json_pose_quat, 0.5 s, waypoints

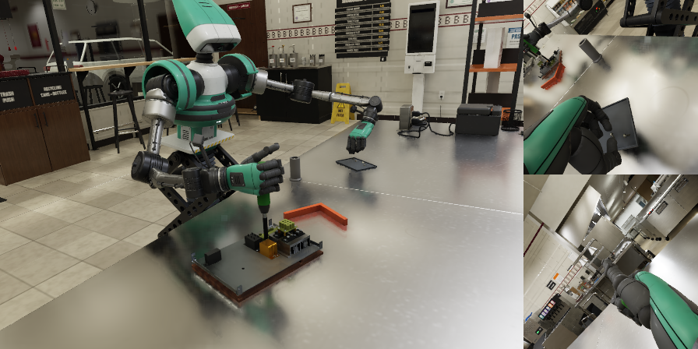R 614 -409 218, 49 87 6, 86 -50 11, 0, tips 66 95 80, 22 45 77, 5 42 75, -11 40 74, -29 45 75. L 555 326 30, 0 0 -100, 33 94 0, 3, tips 17 -34 107, 18 -61 108, 7 -43 75, -10 -41 66, -21 -39 60. Base. Camera 1034 -1159 484, -51 80 -32, 85 52 -6
{"right": {"position": [0.614, -0.409, 0.218], "rotation": [0.329, -0.573, -0.379, -0.648], "gripper": 0.000, "thumb": [0.066, 0.095, 0.080], "index": [0.022, 0.045, 0.077], "middle": [0.005, 0.042, 0.075], "ring": [-0.011, 0.040, 0.074], "little": [-0.029, 0.045, 0.075]}, "left": {"position": [0.555, 0.326, 0.030], "rotation": [0.002, -0.168, -0.986, 0.001], "gripper": 0.003, "thumb": [0.017, -0.034, 0.107], "index": [0.018, -0.061, 0.108], "middle": [0.007, -0.043, 0.075], "ring": [-0.010, -0.041, 0.066], "little": [-0.021, -0.039, 0.060]}, "base": [0.000, 0.000, 0.000]}

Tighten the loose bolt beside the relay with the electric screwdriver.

{"right": {"position": [0.603, -0.403, 0.239], "rotation": [0.328, -0.575, -0.381, -0.646], "thumb": [0.064, 0.095, 0.080], "index": [0.022, 0.045, 0.073], "middle": [0.005, 0.043, 0.071], "ring": [-0.011, 0.041, 0.072], "little": [-0.029, 0.045, 0.074]}, "left": {"thumb": [0.017, -0.034, 0.106], "index": [0.018, -0.060, 0.108], "little": [-0.021, -0.038, 0.059]}}
